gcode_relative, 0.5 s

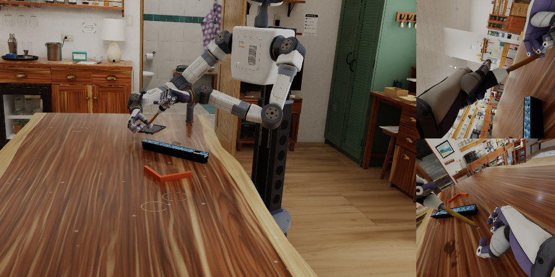R 623 -146 46, -22 82 -52, 97 26 0, 21, tips 17 21 107, 17 72 108, 6 43 74, -10 40 66, -21 39 60. L 638 -9 172, 82 20 -54, -52 65 -55, 0, tips 67 -95 78, 21 -31 80, 6 -26 65, -12 -25 57, -27 -27 51. Base. Camera 1687 1488 574, -64 -72 -28, -76 65 5

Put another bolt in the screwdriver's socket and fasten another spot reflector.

T1 G91 G1 X2.4 Y8.5 Z13.9 A-0.4 B-0.1 C-1.0 S21.5
T2 G91 G1 X31.4 Y41.2 Z50.7 A15.4 B3.1 C-2.8 S0.0
